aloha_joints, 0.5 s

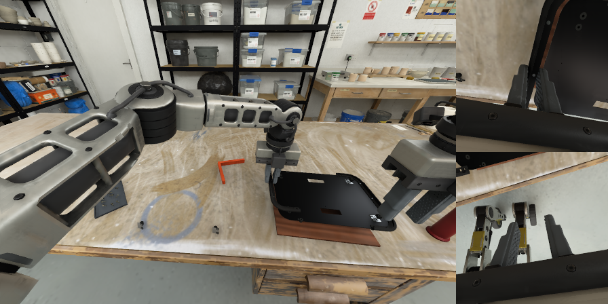R joints 133 56 -113 122 -64 89 53, 344 -214 252, 0 1 -100, 13 -99 -1, 34. L joints 99 2 -105 64 -75 81 67, 507 -22 132, 0 0 -100, 12 -99 0, 13. Torso joints 342. Base. Head 14 34. Camera 126 21 474, 80 20 -56, 24 -97 0
[1.734, 0.036, -1.832, 1.116, -1.310, 1.420, 1.161, 0.12, 2.323, 0.979, -1.979, 2.129, -1.110, 1.559, 0.933, 0.31, 0.342, 0.000, 0.000, 0.000, 0.245, 0.595]

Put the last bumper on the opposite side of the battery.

[1.674, -0.084, -1.861, 0.967, -1.330, 1.420, 1.138, 0.00, 2.323, 0.980, -1.979, 2.129, -1.110, 1.559, 0.933, 0.31, 0.342, 0.000, 0.000, 0.000, 0.245, 0.595]
